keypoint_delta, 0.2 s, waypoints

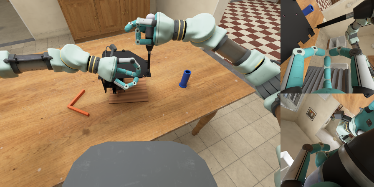R -46 197 428, -100 1 8, -7 16 -98, 2, tips 0 0 136, -4 -3 82, 14 -16 79. L -6 348 371, 94 34 1, 33 -93 15, 13, tips 0 14 133, 13 -8 133, -13 -7 132. Base. Camera 594, 0 77 63, 100 0 0

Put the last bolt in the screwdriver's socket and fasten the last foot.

R496501499501500504500502496t500500500i513521441m466518440 L500500500498504499501496500t500499500i499500500m501500500 B500500500
